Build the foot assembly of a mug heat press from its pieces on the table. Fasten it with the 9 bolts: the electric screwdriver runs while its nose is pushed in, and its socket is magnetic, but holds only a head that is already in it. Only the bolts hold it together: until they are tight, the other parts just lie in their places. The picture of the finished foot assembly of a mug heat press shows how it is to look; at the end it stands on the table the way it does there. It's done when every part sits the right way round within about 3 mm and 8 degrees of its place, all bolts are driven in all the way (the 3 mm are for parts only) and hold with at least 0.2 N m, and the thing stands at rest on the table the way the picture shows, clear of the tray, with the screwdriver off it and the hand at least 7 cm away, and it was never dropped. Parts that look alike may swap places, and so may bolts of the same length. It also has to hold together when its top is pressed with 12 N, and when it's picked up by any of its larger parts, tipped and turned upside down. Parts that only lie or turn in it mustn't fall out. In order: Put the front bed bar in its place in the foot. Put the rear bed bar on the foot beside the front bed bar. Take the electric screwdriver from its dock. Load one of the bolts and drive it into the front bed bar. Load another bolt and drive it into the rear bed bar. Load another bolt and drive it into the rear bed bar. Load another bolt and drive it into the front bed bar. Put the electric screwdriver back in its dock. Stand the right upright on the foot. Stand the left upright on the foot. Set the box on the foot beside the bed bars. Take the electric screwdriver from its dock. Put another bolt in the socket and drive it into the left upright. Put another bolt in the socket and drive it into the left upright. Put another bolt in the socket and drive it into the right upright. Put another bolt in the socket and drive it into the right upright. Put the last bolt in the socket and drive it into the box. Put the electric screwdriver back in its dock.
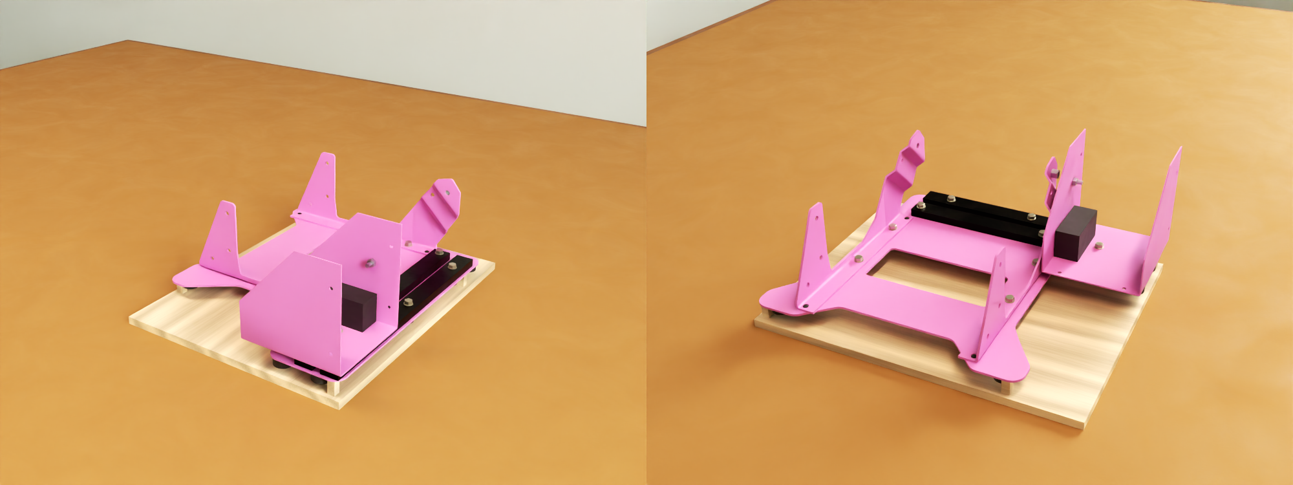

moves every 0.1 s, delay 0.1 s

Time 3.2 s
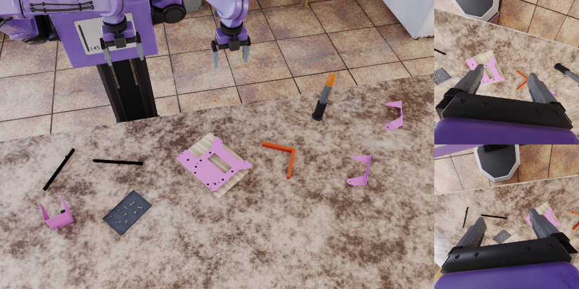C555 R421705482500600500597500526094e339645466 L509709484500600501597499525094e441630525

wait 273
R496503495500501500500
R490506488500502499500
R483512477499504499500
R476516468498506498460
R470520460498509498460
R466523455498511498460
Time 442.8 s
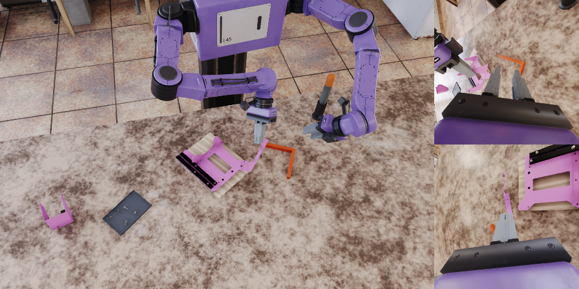C555 R531759432482579441423526558000e461694450 L582749442454581537580556479028e621678502

R456517476503514528500 L557470525479521484500
R469526483502510519500 L557469524479521484500
R482530491 L557469523479521484500
R492529496 L556469522480520485500
R497525499 L554470523482519486500
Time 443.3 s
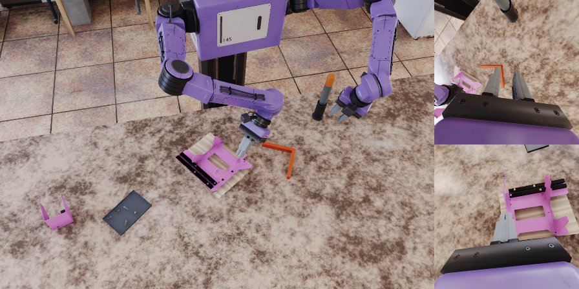C555 R517767425451571450429500570000e467695450 L605737451481596520579527445028e632664522

R499517500 L550471522484516487500
L545474520487514489500
L539477517490511491500
L532482515493508494500
L522487510496505496500
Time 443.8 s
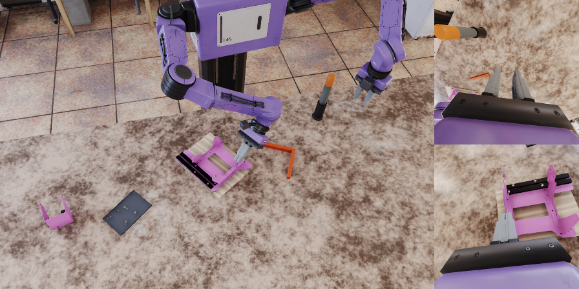C555 R516773425450571450429500570000e468698451 L622727458497600503569504427028e638661538

hold
hold
R499499500500500501500
hold
R500499500 L500500501
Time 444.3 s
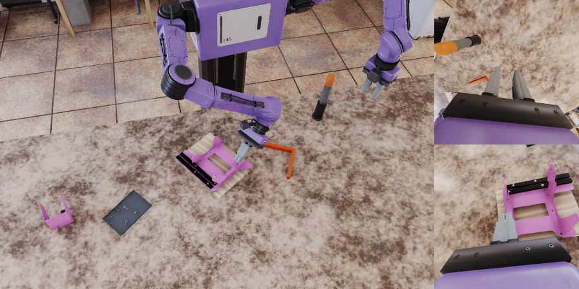C555 R516773425450571450429500570000e468698451 L628723461501600499565499424028e640661544

R500500500 L500500501
hold
hold
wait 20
R501501501
R502502503499500499500
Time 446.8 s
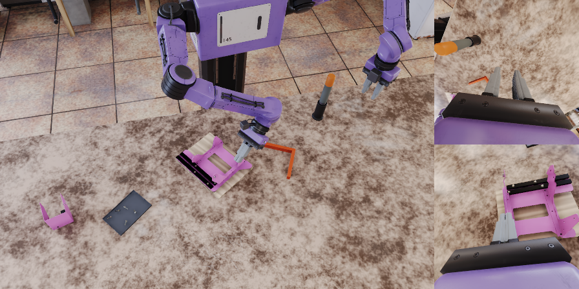C555 R516773424450570450429500570000e468698451 L628723461501600499565499424028e640661544

R503502503
hold
hold
R500500500
hold
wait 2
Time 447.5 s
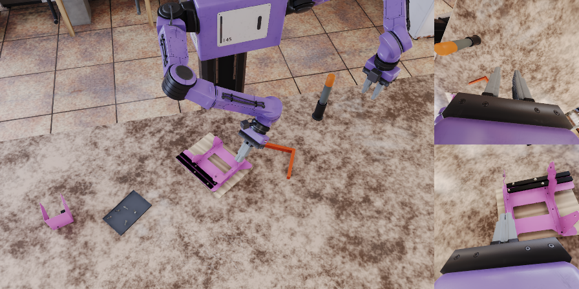C555 R517774425451571449429501570000e468698451 L628723461501600499565499424028e640661544

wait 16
R500501500501500500500
R499502501501499499500
R499504501
R499505501501499499500
R499506500
R500506500
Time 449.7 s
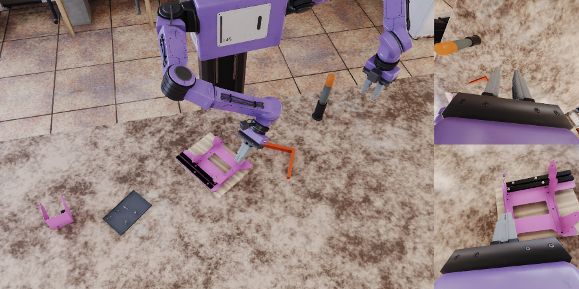C555 R517775425452572450428501570000e467699451 L628723461501600499565499424028e640661544

hold
R500505500
hold
R500504500
hold
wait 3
